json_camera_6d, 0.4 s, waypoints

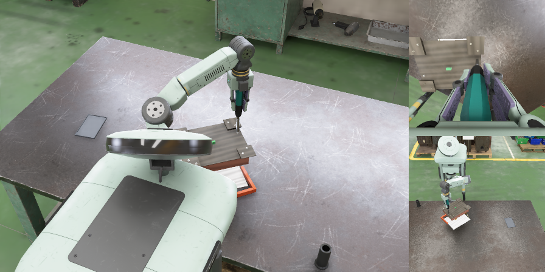R 128 -116 1754, 1 73 68, 97 -18 18, 27. Base. Camera 1448, -1 -73 -69
{"arm": {"position": [0.128, -0.116, 1.754], "rotation": [-0.256, -0.656, 0.710, 0.967, -0.178, 0.183], "gripper": 0.027}, "base": [0.000, 0.000, 0.000]}

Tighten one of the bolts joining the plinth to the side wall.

{"arm": {"position": [0.129, -0.114, 1.756], "rotation": [-0.255, -0.656, 0.710, 0.967, -0.177, 0.183], "gripper": 0.000}, "base": [0.000, 0.000, 0.000]}
